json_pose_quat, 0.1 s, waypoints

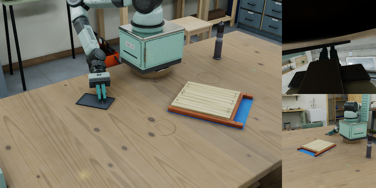R 121 -364 21, 81 -35 -47, 39 92 0, 11. Camera 1258 -960 778, -71 50 -50, 58 82 0
{"arm": {"position": [0.121, -0.364, 0.021], "rotation": [0.504, 0.172, 0.840, -0.104], "gripper": 0.011}}

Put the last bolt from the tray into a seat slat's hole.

{"arm": {"rotation": [0.503, 0.167, 0.842, -0.100], "gripper": 0.000}}
